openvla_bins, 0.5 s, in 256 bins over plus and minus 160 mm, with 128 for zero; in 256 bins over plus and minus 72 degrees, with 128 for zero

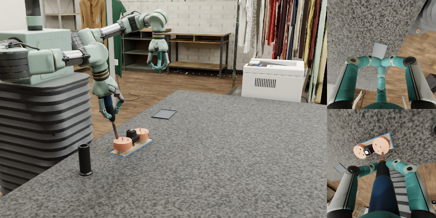R -200 10 1243, 14 83 55, -98 21 -6, 22, tips 0 -16 146, 20 9 146, -16 11 145. L -24 -192 1588, 0 95 30, -91 12 -40, 0, tips 0 7 133, 7 -4 133, -6 -4 133. Base. Camera 555, 0 -96 -30

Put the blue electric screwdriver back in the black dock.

123 86 103 124 124 126 12 128 128 128 128 128 128 128 128 128 128 128 128 128 128 128 0 128 128 128 128 128 128 128 128 128 128 128 128
